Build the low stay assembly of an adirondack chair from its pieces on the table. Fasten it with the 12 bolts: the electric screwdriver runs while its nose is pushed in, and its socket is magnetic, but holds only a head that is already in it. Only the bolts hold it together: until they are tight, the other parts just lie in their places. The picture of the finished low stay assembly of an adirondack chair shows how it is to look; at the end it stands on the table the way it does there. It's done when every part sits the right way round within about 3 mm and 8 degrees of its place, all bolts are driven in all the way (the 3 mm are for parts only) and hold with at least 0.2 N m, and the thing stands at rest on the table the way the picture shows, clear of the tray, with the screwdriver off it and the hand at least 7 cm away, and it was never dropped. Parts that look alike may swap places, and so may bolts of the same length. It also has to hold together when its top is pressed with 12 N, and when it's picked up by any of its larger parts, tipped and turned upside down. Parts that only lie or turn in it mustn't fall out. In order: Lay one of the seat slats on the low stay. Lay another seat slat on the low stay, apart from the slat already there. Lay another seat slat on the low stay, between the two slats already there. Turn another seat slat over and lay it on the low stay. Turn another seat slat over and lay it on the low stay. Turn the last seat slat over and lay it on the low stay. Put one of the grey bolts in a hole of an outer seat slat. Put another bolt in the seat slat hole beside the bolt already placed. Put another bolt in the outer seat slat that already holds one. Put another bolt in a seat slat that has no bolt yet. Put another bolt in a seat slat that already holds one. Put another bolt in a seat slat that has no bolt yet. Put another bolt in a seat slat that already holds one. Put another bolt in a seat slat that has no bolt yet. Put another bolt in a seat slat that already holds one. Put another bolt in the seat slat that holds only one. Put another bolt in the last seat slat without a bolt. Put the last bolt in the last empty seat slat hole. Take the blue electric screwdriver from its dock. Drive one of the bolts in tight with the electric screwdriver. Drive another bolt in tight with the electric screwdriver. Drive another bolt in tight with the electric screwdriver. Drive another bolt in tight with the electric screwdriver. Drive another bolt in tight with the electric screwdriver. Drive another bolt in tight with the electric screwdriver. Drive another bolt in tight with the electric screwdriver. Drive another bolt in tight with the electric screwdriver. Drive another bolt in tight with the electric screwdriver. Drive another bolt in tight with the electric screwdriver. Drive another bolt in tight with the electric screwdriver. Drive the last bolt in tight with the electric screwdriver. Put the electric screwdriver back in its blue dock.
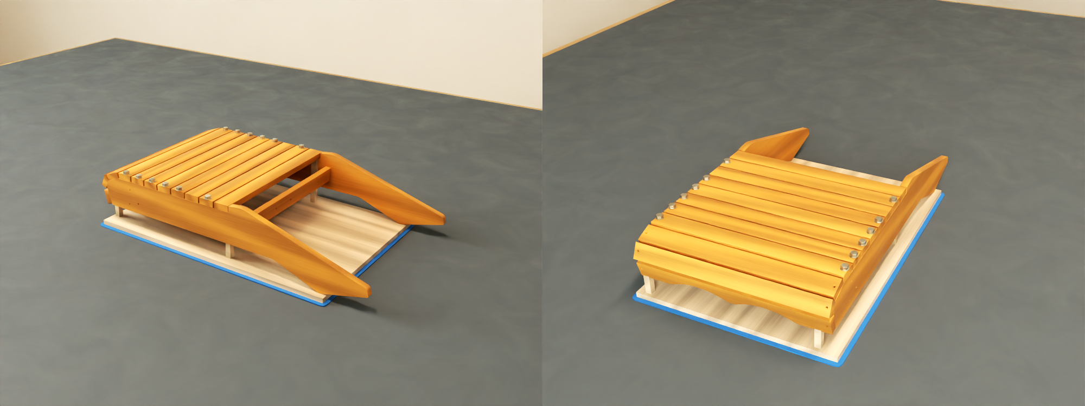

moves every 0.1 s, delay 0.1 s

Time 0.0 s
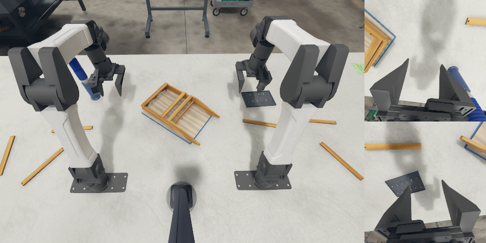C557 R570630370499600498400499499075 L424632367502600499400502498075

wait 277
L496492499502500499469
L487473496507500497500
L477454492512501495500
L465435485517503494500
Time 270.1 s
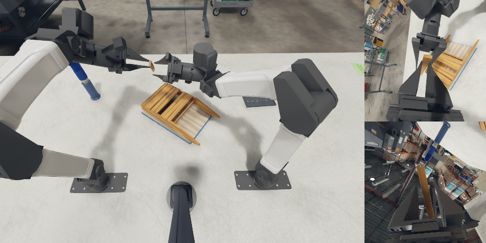C557 R472602376402504521487568428040 L473584359575554538493564423015

R499495500502500501500
hold
hold
R500498500
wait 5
R500498500501500500470
hold
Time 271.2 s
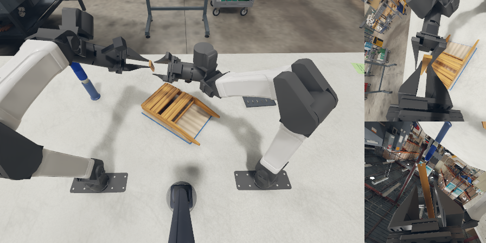C557 R472602376402503521487569429029 L473584359575554538493564423015

hold
hold
hold
R500498500501500500494
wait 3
L499500501501500500514
hold
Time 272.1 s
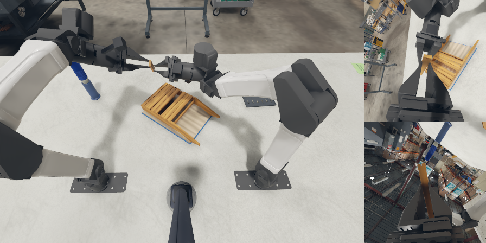C557 R472602376402503521487569429015 L473584359575554538493564423016

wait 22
R500499500 L498499500
R506511502500499499500 L489490491502502500500
R513528507499498497500 L478480478504505501540
R512544521497504486500 L468487469511510508540
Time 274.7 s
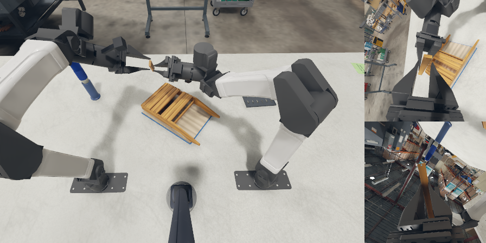C557 R472602376402503521486569429015 L473585359575554538493564423029

R508559539494513470500 L465499463520516517539
R504569543493517454500 L470514459530523525500
R505569537494518442500 L475529460536529530500
R514563520497513437500 L476537464538532533500
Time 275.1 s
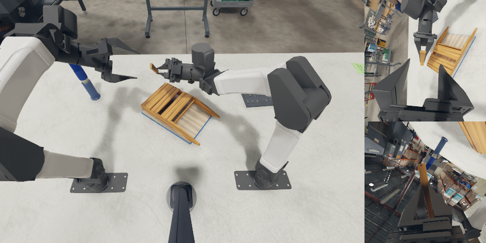C557 R473611383405517526492568427015 L464584354572557540482570431070

R524564499497507434500 L473544468537532535500
R534565485495502433500 L470547470535532535500
R542560479495497432500 L467545471535532535500
R548548474496493433500 L465543472534533535500
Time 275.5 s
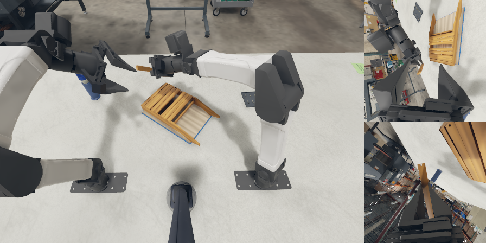C557 R471619390425555537515568428015 L459591345567562541448578466070

R551533471497489435500 L463541474533534535500
R554518468498485437500 L463539477531535536500
R555507466497482439500 L463537480529536536500
R554500468497480441500 L463536481528537536500
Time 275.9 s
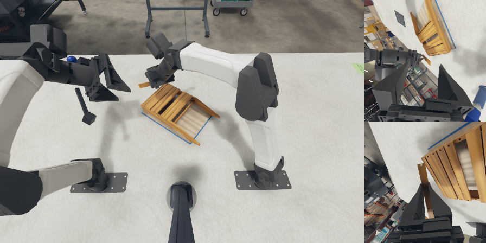C557 R480627384465588533554548431015 L450602338559568544422562510070

R551496472497479444500 L464534482527538536500
R542508478496481452500 L463532483525538535500
R530527485494486461500 L464529484523538534500
R518542490492491473500 L467525486519533530500
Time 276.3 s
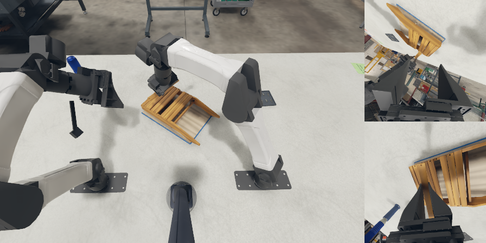C557 R489625378495595530577523440015 L443609334553573544417535543070

R508551495492496484500 L472521488515527525500
R502545497494499492500 L479516490510519519500
R500531498 L485512492
R499516499499500499500 L490509493503508508500
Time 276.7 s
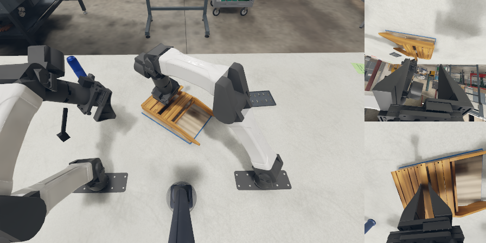C557 R493636375514596523583502444015 L436614332547577544427506568070

R497503501501500502500 L494507494
R497499501 L497505496500502502500
L500502498499500500500
R498498500 L501501499499499499500
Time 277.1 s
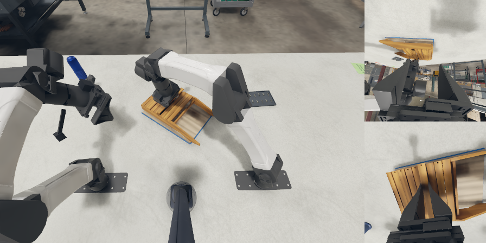C557 R493637376513596523582502443015 L435614331546577544430501571070

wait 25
R498505497498497498500
R497515494496494494500
R497512495496494495500
R499504498498497498500
R499500499500499500500
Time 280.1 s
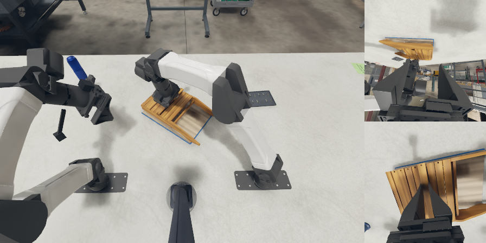C557 R493638375515596522584500445015 L435614331546577544430501571070

R499497501
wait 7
R497490499501499503500
R495481497501498506500
R495484498500498505500
R497492500500499503500
R498496501501500501500
R498496501501500501500
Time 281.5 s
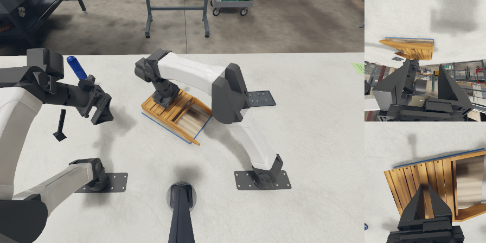C557 R493638375514597521584500445015 L435614331546577544430501571070

R498496501
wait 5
R498497501
R498505501499500499500
R498513501498500498500
R498509501499500498500
R498503502500500500500
R499500501
hold
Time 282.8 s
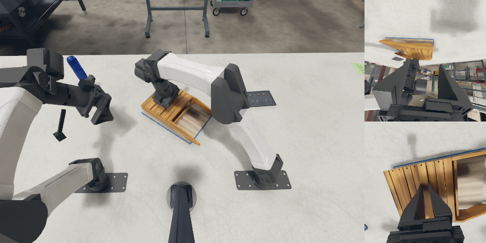C557 R493639375515597521584499445015 L435614331546577544430501571070

hold
hold
hold
hold
hold
hold
hold
R500498500500499500500
R502497498499498499500
R501498499
R500498500500500500500
R499498501
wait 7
R499499501500500501515
R499499501500500501505
hold
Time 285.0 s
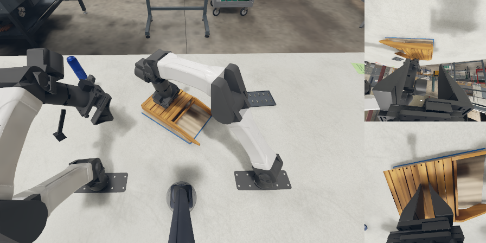C557 R493639375515597521584499445028 L435614331546577544430501571070

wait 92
R499495501501500501500
R503474502502502505500
R509453506503506510508
R523447514504515513500
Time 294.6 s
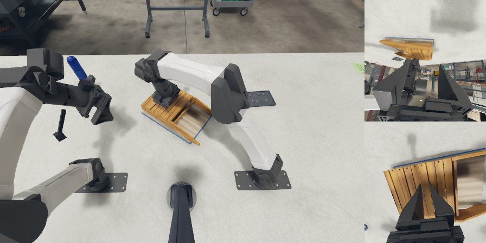C557 R493639375515597521584499445020 L435614331546577544430501571070

R540448524504526516500
R559462530503537515500
R573483531501544512500
R578500527498548510500
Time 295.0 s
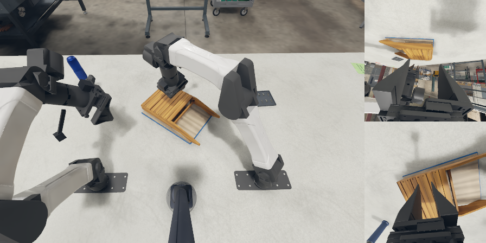C557 R505628384508597522567511427028 L435614331546577544430501571070

R578509520497548509500
R575510514497548510500
R573506511499548511500
R573501508501549511500
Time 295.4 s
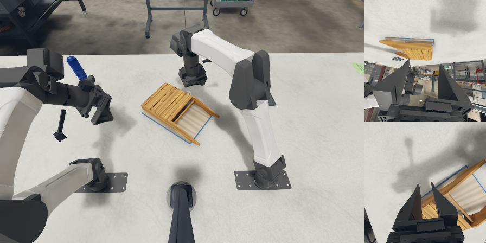C557 R529634390513599512530507405028 L435614331546577544430501571070

R574498506503550511500
R574498502503551511500
R573499499503552510500
R571500494503553510500
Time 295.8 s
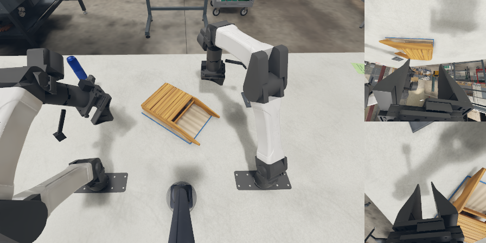C557 R552636392510599506485508401028 L435614331546577544430501571070

R569500490502554510500
R568499486502555509500
R568498483502555509500
R565497481503555508500
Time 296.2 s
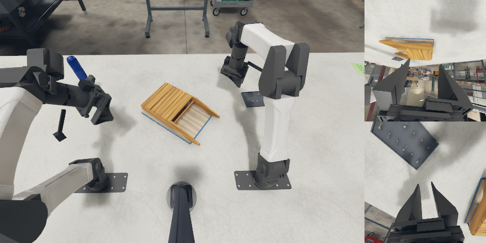C557 R573639389506600501440505420028 L435614331546577544430501571070

R561497479503555508500
R555498478503553508500
R548501480504550507500
R539511487507541506500
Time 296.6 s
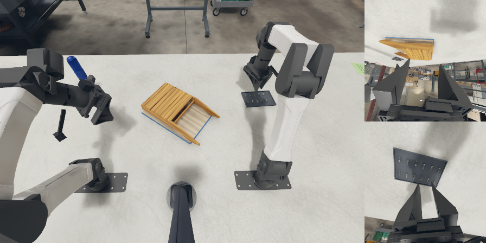C557 R592641383501600498409500458028 L435614331546577544430501571070

R529522496509530504500
R517524503510517501500
R508521508510507499500
R501512511509501498500
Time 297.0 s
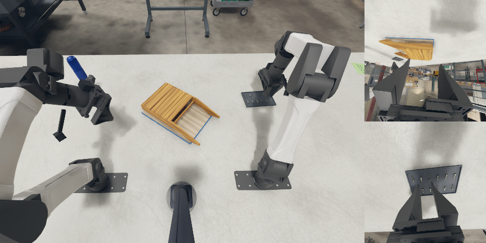C557 R600648379499600499402499479028 L435614331546577544430501571070

R499503511508499499500
R499497509506499499500
R498494507504499500500
hold
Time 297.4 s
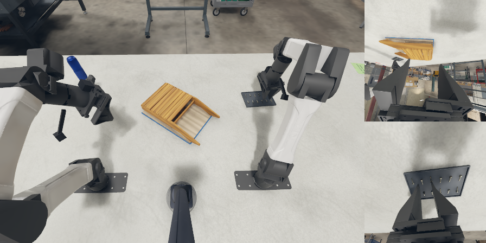C557 R601652380500600503402500479028 L435614331546577544430501571070

R497494503502499500500
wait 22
R496495502502499500486
R490503500499500502500
R482512497495500504500
R479516496494500505500
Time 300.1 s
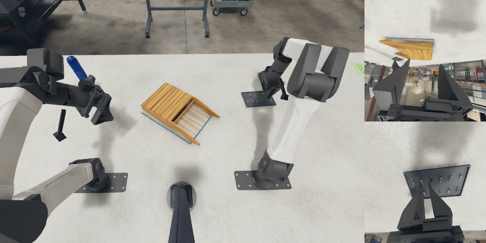C557 R601652380500600503402500479014 L435614331546577544430501571070

R479517496
R487513497496500503500
R497505499498500501500
R502501499
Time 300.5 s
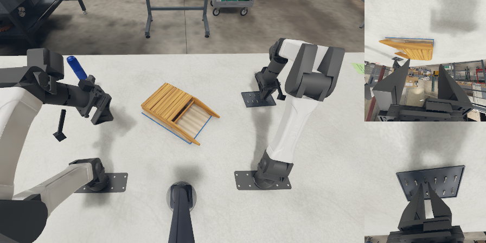C557 R597654381498600501402498478014 L435614331546577544430501571070

R502500499500500500500
hold
hold
hold
hold
hold
hold
R503499497499500500500
R506498495498499500500
R504498496499499500500
R501498500500499500500
R500498501501500500500
R500498502
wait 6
R502498499500499499500
R505498496498497497500
R504498497499497498500
R503499500500499499500
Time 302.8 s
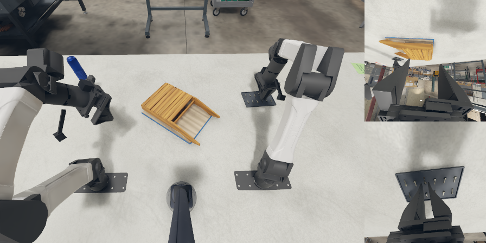C557 R597654380498600500402498478014 L435614331546577544430501571070

R501499501
R500499501501500500500
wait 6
R500506499499500500500
R499514496496500501500
R499518495495500501500
R499520495494500501500
R499520495
R499518496495500501500
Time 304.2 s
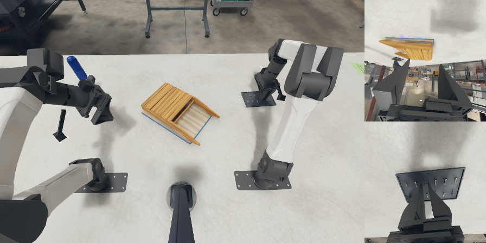C557 R598655380498600499403498477014 L435614331546577544430501571070

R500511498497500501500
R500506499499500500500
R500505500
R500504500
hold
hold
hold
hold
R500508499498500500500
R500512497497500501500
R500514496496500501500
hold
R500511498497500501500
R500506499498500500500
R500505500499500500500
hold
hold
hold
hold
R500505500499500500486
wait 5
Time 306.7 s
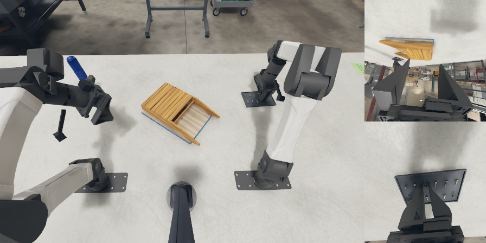C557 R598656380498600498403498477006 L435614331546577544430501571070

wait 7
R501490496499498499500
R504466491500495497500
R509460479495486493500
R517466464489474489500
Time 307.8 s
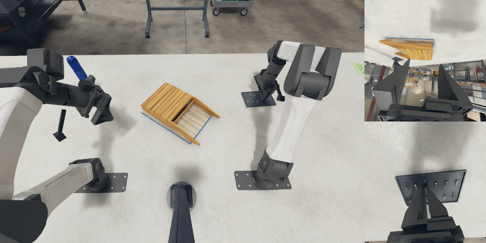C557 R597655379498600496403497476006 L435614331546577544430501571070

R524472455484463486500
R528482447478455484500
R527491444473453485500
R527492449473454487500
